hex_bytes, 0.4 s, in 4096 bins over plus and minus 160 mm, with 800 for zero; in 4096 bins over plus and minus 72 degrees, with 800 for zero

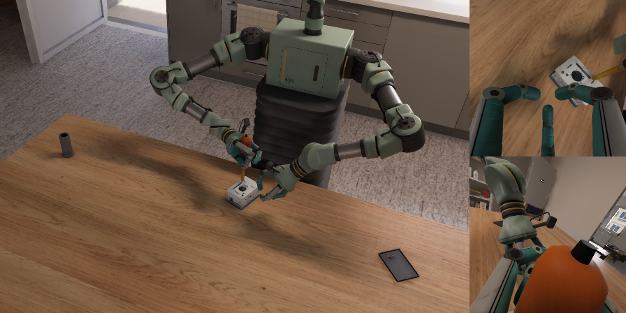R 109 965 1213, 51 -1 -86, -85 13 -51, 0, tips 0 0 136, -14 -15 80, 1 -1 86. L 137 1074 1177, -67 74 2, -49 -46 73, 26, tips 0 21 132, 18 -11 132, -18 -10 133. Base. Camera 1158, 3 61 79, 100 -4 0

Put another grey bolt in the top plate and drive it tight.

7F87F8808800800800FCD8008008007E77F37E7800800800800800800800800800D1F800800800800800800800800800800800800
